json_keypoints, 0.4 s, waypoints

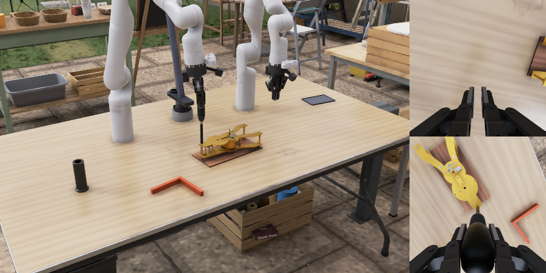R 415 -143 260, 7 11 -99, 87 -50 0, 34. L 338 286 171, 0 0 -100, 20 -98 0, 11. Camera 1775 -952 876, -77 47 -44, 52 85 -1
{"right": {"points": [406.7, -156.2, 378.8, 391.5, -129.9, 259.7, 437.8, -156.7, 259.9]}, "left": {"points": [337.3, 286.9, 290.9, 340.7, 271.1, 171.0, 334.5, 301.5, 170.8]}}

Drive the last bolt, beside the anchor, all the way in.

{"right": {"points": [406.9, -155.5, 382.0, 395.1, -132.5, 262.8, 433.5, -154.7, 262.9]}, "left": {"points": [337.2, 286.3, 290.8, 340.6, 270.7, 170.9, 334.5, 301.0, 170.7]}}
